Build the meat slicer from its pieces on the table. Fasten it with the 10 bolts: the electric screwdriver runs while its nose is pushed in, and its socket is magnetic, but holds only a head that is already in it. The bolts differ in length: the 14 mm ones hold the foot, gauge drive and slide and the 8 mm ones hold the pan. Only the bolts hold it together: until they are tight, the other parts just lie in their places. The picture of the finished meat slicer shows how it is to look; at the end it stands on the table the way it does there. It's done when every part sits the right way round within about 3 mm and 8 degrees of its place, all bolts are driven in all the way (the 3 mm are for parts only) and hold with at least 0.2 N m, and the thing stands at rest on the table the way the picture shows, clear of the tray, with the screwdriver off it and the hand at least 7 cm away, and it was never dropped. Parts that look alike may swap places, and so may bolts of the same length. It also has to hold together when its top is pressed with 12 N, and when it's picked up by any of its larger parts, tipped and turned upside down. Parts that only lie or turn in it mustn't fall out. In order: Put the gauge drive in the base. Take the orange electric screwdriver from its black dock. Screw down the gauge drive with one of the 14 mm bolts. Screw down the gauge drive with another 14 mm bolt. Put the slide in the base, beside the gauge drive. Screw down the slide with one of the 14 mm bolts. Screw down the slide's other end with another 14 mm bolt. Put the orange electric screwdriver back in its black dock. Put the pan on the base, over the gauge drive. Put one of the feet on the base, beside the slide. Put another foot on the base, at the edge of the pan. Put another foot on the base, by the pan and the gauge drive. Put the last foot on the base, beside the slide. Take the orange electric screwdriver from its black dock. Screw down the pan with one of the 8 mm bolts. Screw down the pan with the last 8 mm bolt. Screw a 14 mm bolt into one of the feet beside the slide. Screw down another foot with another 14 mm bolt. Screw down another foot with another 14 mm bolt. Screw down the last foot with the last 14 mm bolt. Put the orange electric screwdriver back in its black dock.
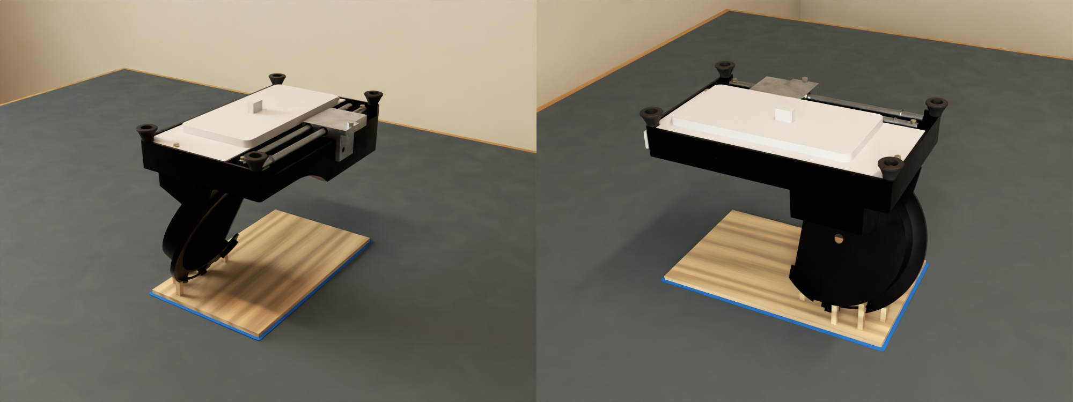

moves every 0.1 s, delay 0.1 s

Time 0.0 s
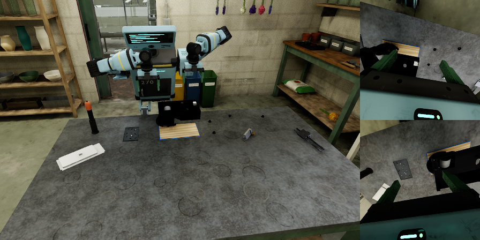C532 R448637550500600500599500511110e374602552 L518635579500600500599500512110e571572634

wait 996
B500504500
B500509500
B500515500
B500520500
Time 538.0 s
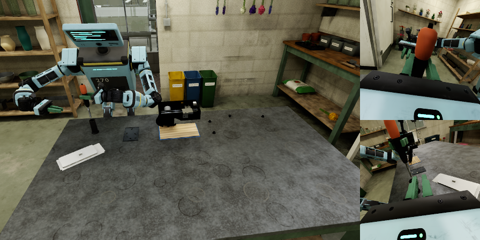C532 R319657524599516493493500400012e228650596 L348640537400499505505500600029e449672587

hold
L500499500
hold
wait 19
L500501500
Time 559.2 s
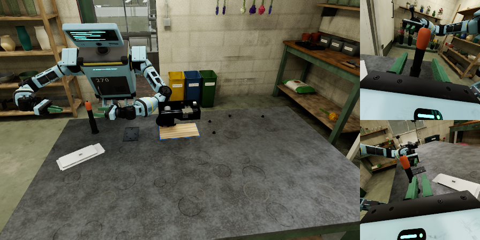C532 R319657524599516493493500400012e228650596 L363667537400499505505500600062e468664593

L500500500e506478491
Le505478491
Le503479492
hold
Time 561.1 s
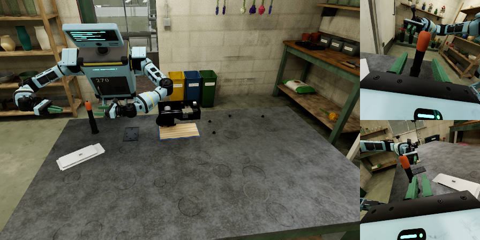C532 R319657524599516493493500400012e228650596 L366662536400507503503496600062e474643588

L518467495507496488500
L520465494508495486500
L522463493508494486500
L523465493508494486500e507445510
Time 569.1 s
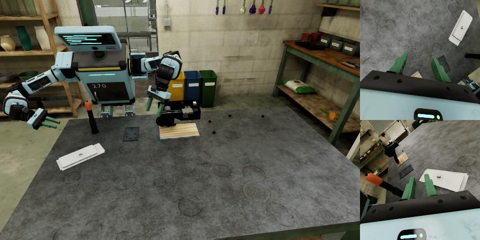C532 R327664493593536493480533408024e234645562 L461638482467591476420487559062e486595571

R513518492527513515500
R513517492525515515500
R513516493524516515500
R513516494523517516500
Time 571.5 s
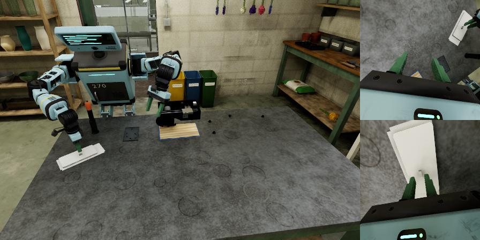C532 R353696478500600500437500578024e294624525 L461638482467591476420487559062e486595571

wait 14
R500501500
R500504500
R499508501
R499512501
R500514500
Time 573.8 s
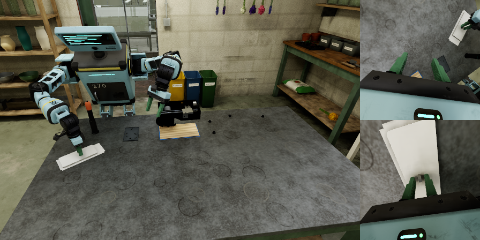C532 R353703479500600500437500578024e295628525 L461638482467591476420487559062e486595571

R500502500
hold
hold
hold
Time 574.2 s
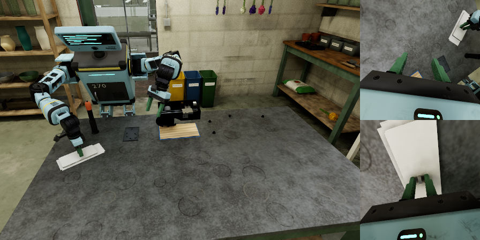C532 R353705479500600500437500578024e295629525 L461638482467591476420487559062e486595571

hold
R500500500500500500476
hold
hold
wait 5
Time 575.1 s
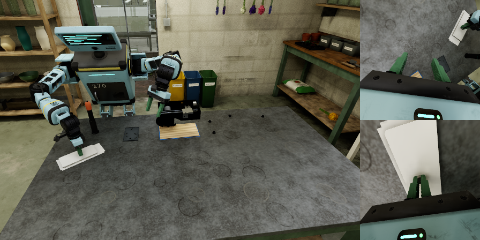C532 R353705479500600500437500578007e295629525 L461638482467591476420487559062e486595571

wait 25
R500499500
R499497500
R499493501
R500485501
R501476500
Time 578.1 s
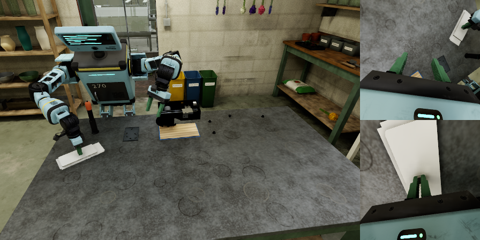C532 R353703479500600500437500578007e294628525 L461638482467591476420487559062e486595571

R500466500
R500459501
R500453500
R500451500e498472502
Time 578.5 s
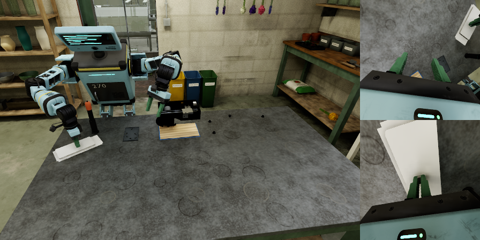C532 R353687479500600500437500578007e292621525 L461638482467591476420487559062e486595571

R499448500 Le500500500
R499448500
R501448498
R501454500
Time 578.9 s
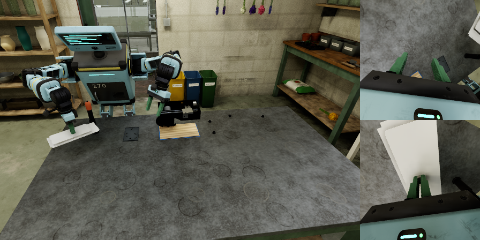C532 R353663479500600500437500578007e292607527 L461637482467591476420487559062e486595571

R501454499
R500460500
R500472500
R500482500
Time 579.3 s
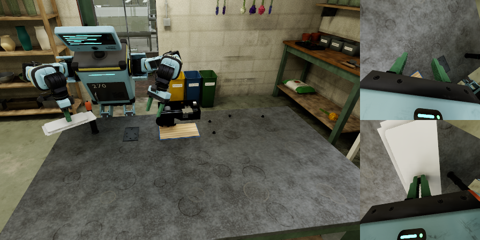C532 R353645479500600500437500578007e295599529 L461638482467591476420487559062e486595571

R500492500
hold
R500500500
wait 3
B500501500
B500504500
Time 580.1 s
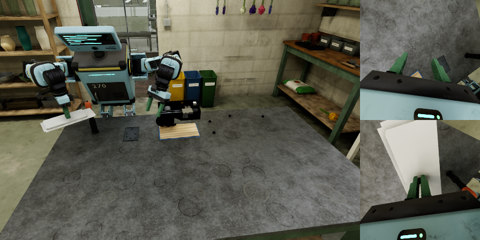C532 R353642479500600500437500578007e296597529 L461638482467591476420487559062e486595571

B500507500
B500509500
B499512500
B499515500
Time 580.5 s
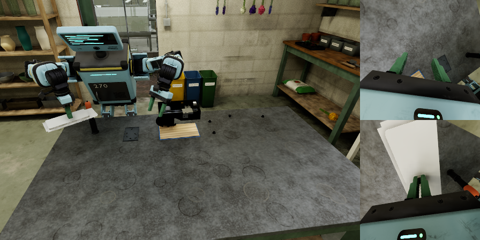C532 R356642479500600500437500578007e298597529 L464638482467591476420487559062e489595572

B500517500
B500519500
B500522500
B500525499
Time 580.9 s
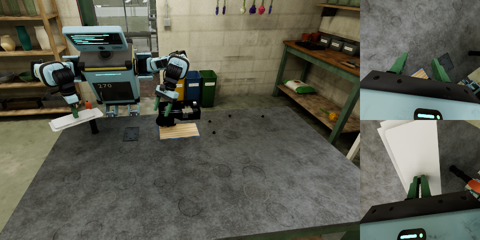C532 R364642480500600500437500578007e305597530 L472638483467591476420487559062e496595573

B499527499
B499528500
B499530500
B500532500
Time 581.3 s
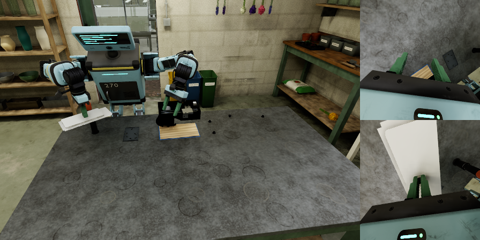C532 R376642482500600500437500578007e317597532 L484638485467591476420487559062e508595574

B500533500
B499535500
B499536499
B499537499
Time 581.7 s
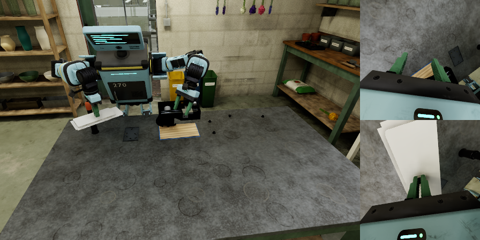C532 R391642483500600500437500578007e331597534 L499638486467591476420487559062e522595575

B499538500
B499538500
B500539500
B500539499
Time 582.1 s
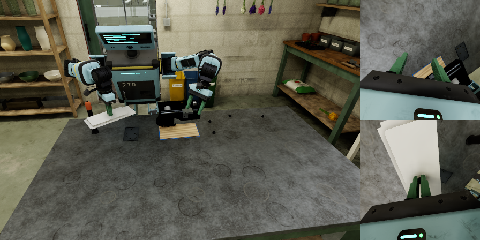C532 R407642485500600500438500578007e348597536 L516638488467591476421487559062e539595577

B499539499
B499539500
B499538500
B499538500
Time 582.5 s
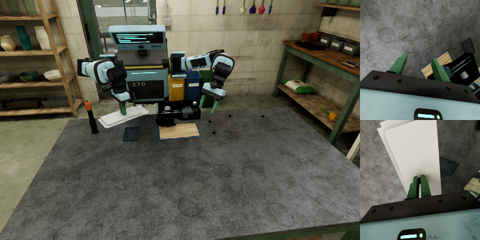C532 R424642487500600500438500578007e365597538 L533638490467591476421487559062e556595579

B500537500
B500536500
B499535499
B499534499
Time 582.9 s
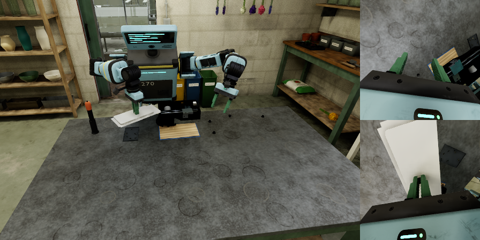C532 R440642489500600500438500578007e381597540 L549638491467591476421487559062e572595581

B499532500
B500531500
B500529500
B500526500
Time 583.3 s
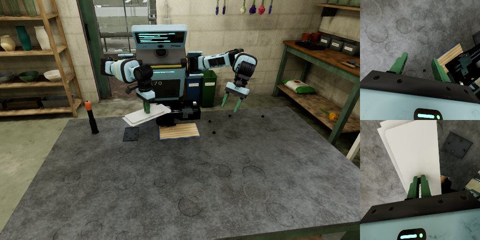C532 R454642491500600500438500578007e396597541 L563638493467591476421487560062e587595582

B499524500
B499522499
B500520499
B500518500
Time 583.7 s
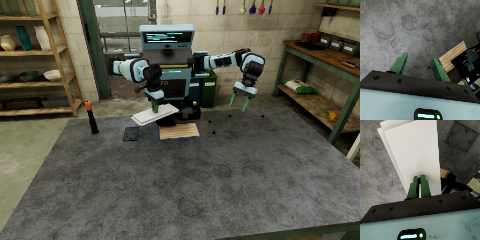C532 R466642492500600500438500578007e409597543 L574638494467591476421487560062e600595584

B500515500
B500512500
B499510500
B499507500
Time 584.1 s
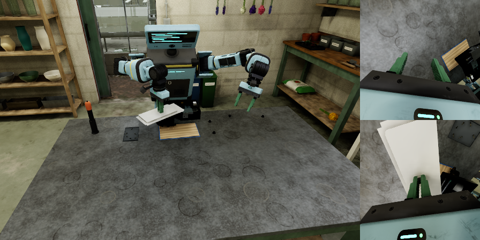C532 R471642493500600500438500578007e414597544 L580638495467591476421487560062e605595584

B500504500
hold
hold
hold
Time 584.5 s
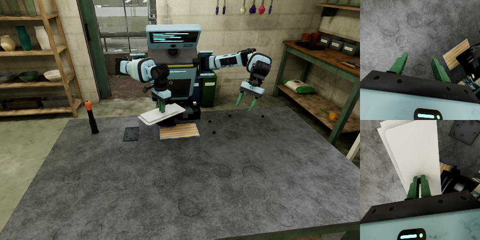C532 R472642493500600500438500578007e415597544 L581638495467591476421487560062e607595584

hold
hold
hold
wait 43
R501500502500498500500
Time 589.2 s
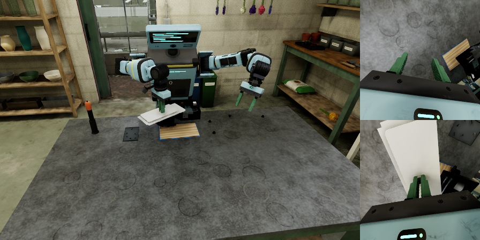C532 R472642493500600500438500578007e415597544 L581638495467591476421487560062e606595584

R502500504500494500500
R503500509500487500500
R505501515500479500500
R508501519500473500500
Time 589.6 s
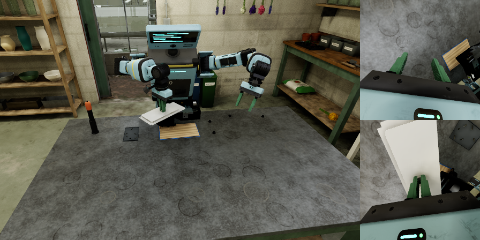C532 R473642496500600500427500568007e414597544 L581638495467591476421487560062e606595584

R509502522500469500500
R509502524501467500500
R509502524501467500500
R510501524500467500500
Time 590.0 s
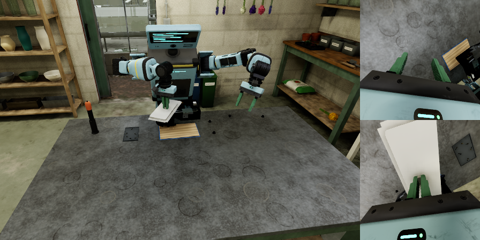C532 R477643506500600500404500527007e412597544 L581638495467591476421487560062e606595584

R510502524500466500500
R509502523500467500500
R509502523501467500500
R509502523501467499500
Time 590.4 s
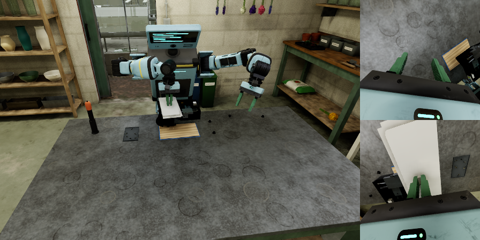C532 R482644516500600499403499475007e411598544 L581638495467591476421487560062e606595584

R509503524500467499500e500501500
R509502524500467500500
R509502524500467500500
R509502523500466500500
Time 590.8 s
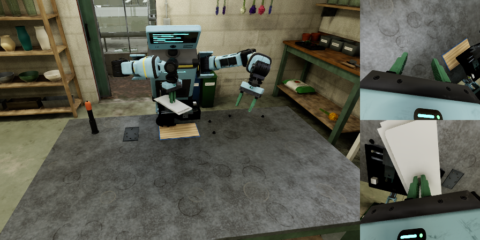C532 R486644527500600500428500431007e411599543 L581638495467591476421487560062e606596584

R509503523501466500500
R510503523501467500500
R510502523500467500500
R509503522500469500500
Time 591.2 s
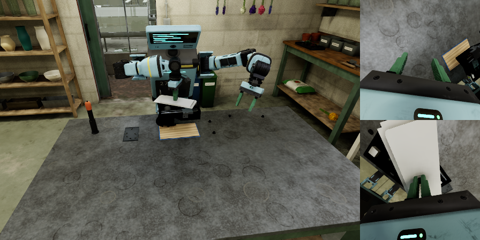C532 R490646537500600500472500404007e414601542 L581638495467591476421487560062e606596584

R507505520500472500500e506502499
R505508515500479500500
R503511509500487500500
R502511504501493500500
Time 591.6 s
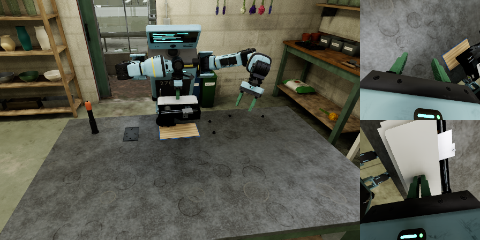C532 R493649545500600500509500400007e416603542 L581638495467591476421487560062e606596584

R501508501
R501504500
hold
R500500500
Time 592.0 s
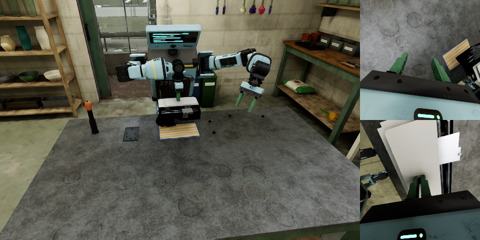C532 R494652545500600500513500401007e417605541 L581638495467591476421487560062e606596584

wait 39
R500501500
R500503500499499500500
R500506500
R501508500
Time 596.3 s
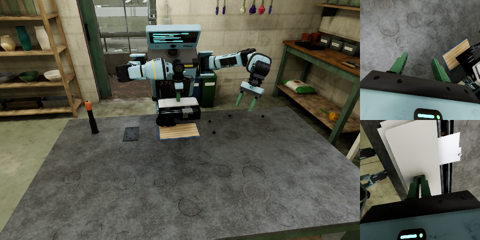C532 R494653545500600500514500401007e417605541 L581638495467591476421487560062e606596584

R501509501
R500508501
R500506500
R500505500
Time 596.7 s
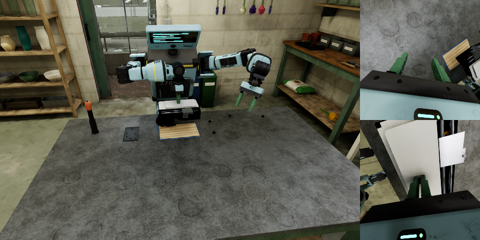C532 R494656545500600500514500401007e417607541 L581638495467591476421487560062e606596584

R500503500
R500502500
hold
hold
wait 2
